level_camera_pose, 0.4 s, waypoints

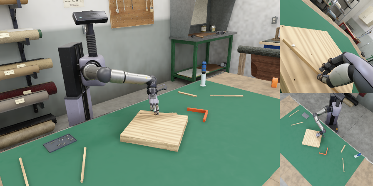R 72 589 1164, 8 99 -8, -5 -8 -100, 2, tips 14 30 104, 20 45 105, 6 45 105, -8 35 51. Base. Camera 654, -2 37 93, 100 4 0
R518647541508599492495492400002t500500500i500500500m500500500r500500500 B500500500

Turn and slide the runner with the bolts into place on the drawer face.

R510648536510599495525492404000t499504499i499498499m500499499r500500501
